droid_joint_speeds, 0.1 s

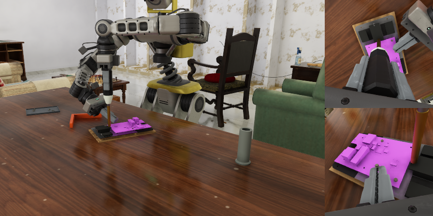R joints 49 16 -69 69 -70 57 -80, 428 88 801, -22 84 -49, 97 25 0, 2. L joints 98 31 -98 89 -83 86 7, 481 122 953, 0 0 -100, -78 -63 0, 34. Torso joints 390. Base. Camera 1193 1008 1194, -73 -63 -28, -66 75 2

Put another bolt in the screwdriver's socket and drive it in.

[-0.03, -0.03, 0.00, -0.07, 0.01, 0.00, -0.07, 1.00, 0.00, 0.00, 0.00, 0.00, 0.00, 0.00, 0.00, 0.99, 0.000, 0.000, 0.000, 0.00]
